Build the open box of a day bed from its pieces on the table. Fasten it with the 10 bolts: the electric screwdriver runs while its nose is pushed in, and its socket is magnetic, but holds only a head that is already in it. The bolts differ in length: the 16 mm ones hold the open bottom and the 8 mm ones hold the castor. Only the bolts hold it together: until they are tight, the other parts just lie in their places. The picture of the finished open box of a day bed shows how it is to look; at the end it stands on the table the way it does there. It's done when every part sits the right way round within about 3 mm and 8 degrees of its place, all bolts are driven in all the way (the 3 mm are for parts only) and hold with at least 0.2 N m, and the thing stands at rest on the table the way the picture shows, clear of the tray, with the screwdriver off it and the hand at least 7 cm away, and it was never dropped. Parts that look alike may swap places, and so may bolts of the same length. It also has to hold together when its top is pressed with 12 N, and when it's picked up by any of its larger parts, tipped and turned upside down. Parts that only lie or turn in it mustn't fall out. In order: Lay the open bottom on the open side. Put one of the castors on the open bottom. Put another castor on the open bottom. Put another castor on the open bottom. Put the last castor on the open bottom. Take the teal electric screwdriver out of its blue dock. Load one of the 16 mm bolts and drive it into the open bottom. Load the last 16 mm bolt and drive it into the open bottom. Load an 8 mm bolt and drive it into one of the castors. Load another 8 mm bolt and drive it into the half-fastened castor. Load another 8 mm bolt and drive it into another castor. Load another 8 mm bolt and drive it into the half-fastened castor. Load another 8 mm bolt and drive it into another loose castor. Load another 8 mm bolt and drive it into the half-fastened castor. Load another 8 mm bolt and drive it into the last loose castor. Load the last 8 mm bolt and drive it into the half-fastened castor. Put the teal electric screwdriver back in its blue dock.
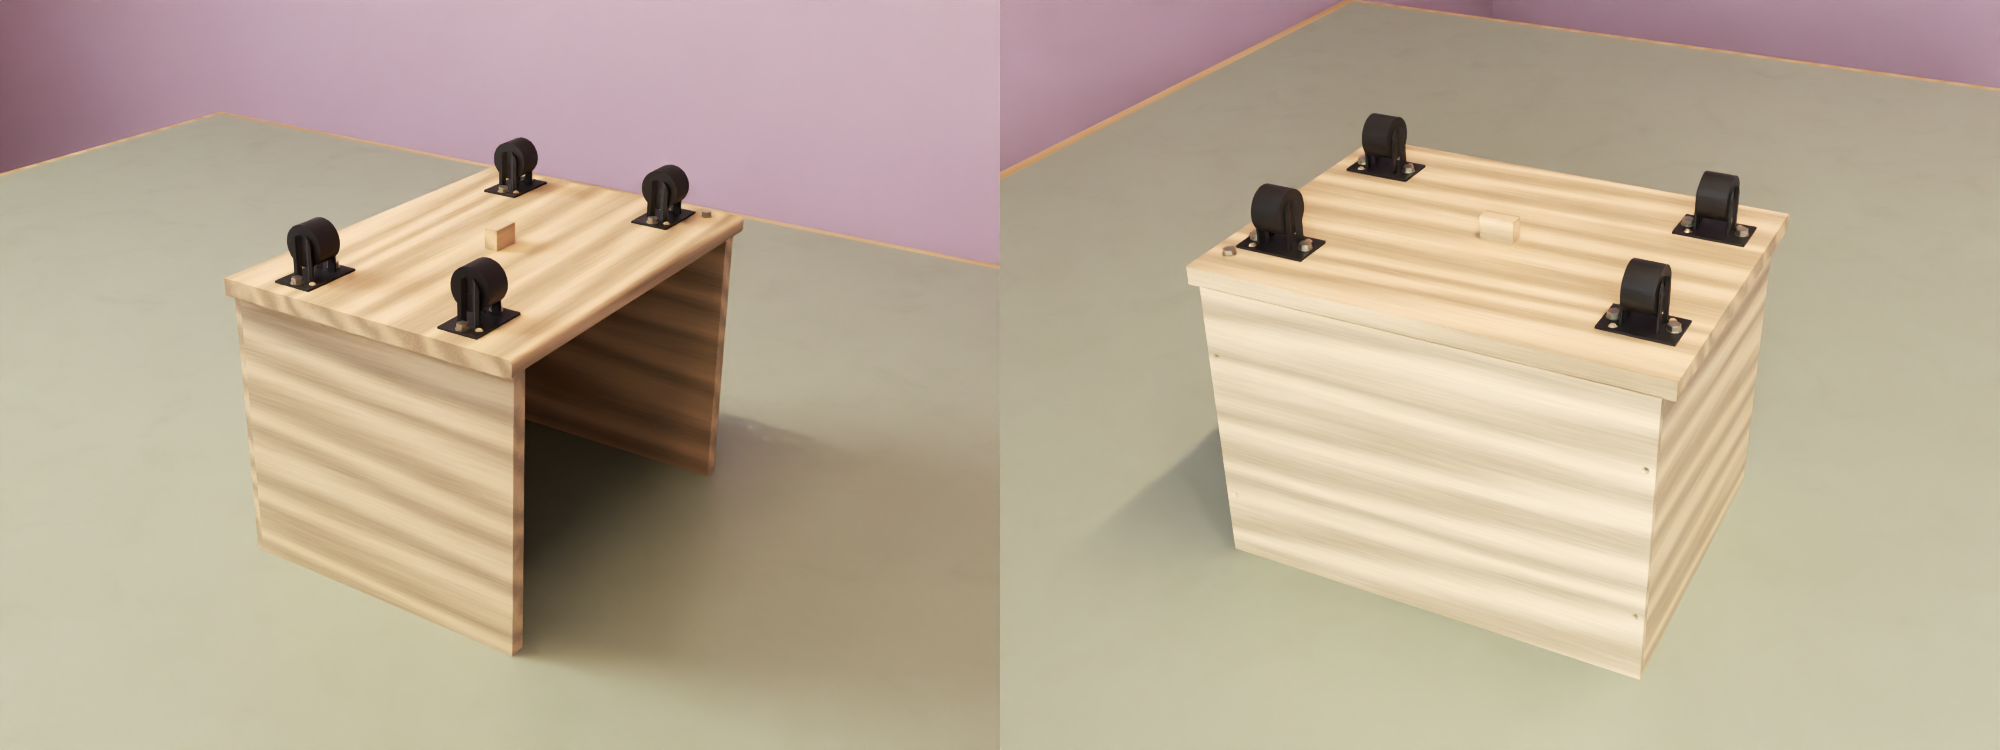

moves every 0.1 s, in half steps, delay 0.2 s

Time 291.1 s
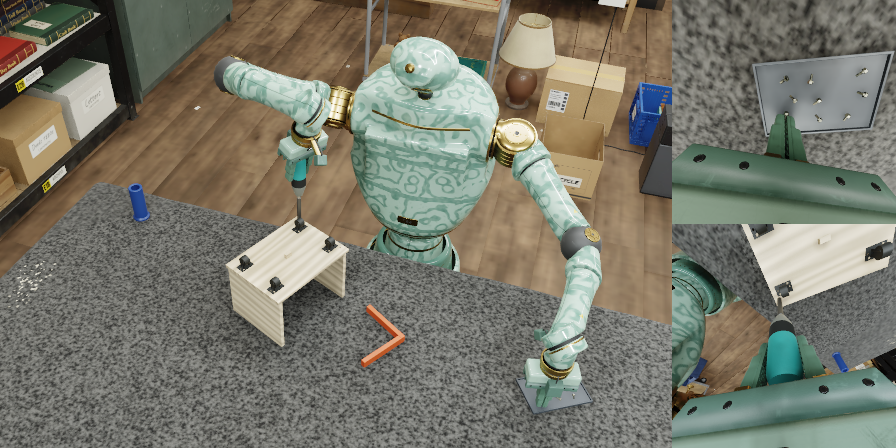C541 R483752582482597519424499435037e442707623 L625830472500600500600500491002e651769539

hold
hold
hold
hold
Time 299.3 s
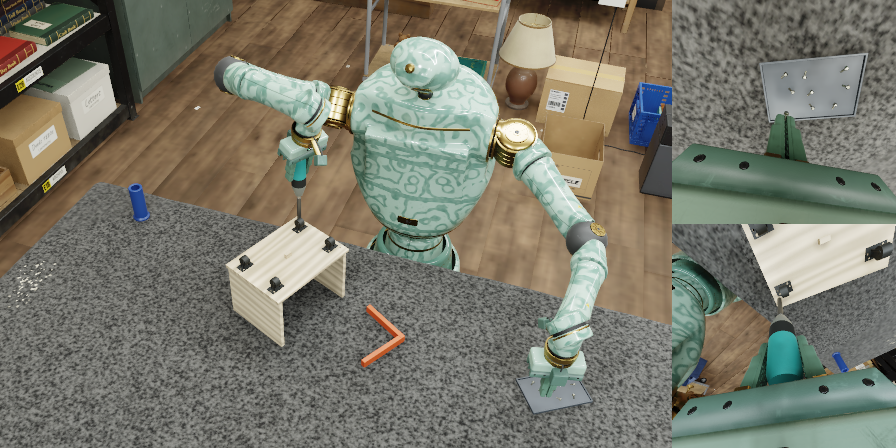C541 R483752582482597519424499435037e442707623 L625819472500600499600500491002e653764539

L500492500
hold
hold
hold
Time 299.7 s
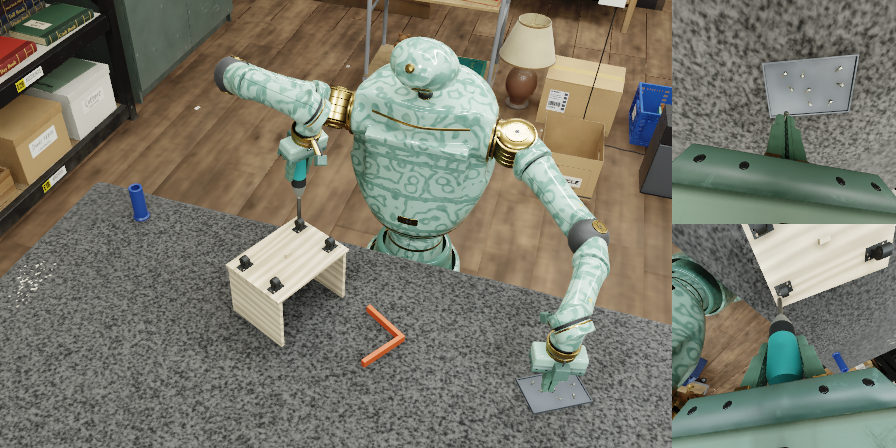C541 R483752582482597519424499435037e442707623 L625816472500600500600500491002e653763539

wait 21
R499486502 L494498505502498501500
R498440503 L481494513505494506500
R500422503500498497500 L464490526511488513500
R508442499 L445484542515480521500
R518472486500494500500 L426482555520474527500
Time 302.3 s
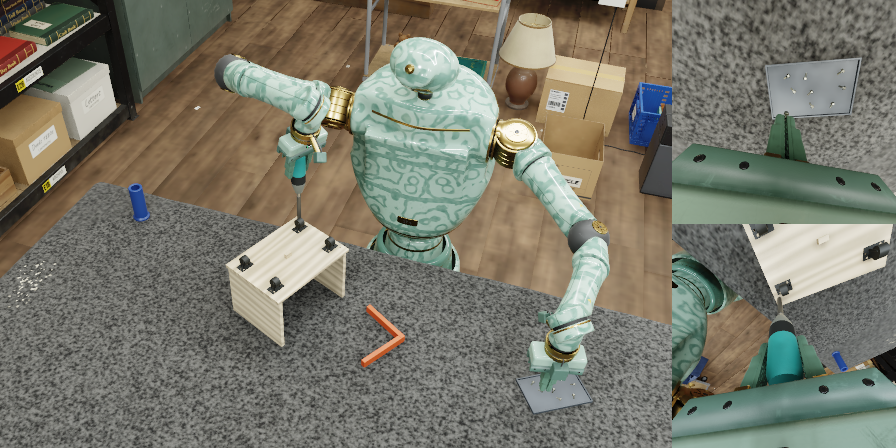C541 R482744582484597519424500435037e445702626 L622815474497600502600503494002e654763539

R529482469502486501500 L412482560527470531500
R547484452499478502500 L404478564530468534500
R564488438499472502500 L404476569533468533500
R573494429500468500500 L407474568534470532500
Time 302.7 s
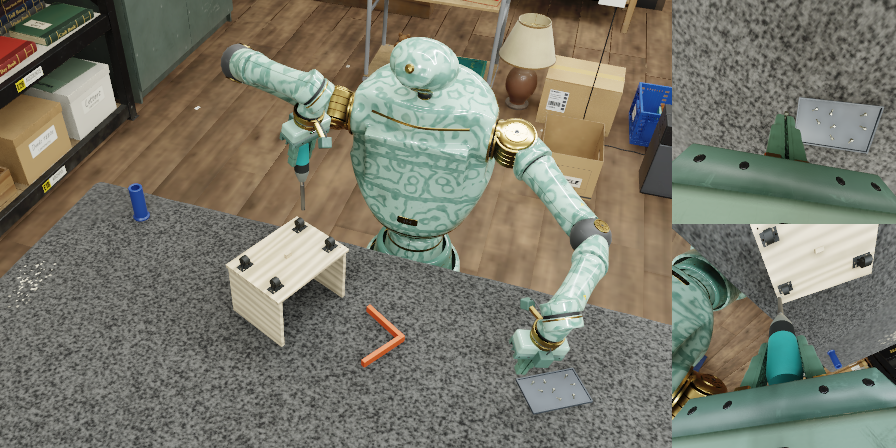C541 R487738578482597518429500430037e451697620 L606812485476596514596521516002e655763540

R576498424498464499500e566492422 L405474567537470531500
R576500424498464499500 L405474567538472530500
R579498424498462499500 L404472569539472528500
R579498424498462499500 L405472567542474528500
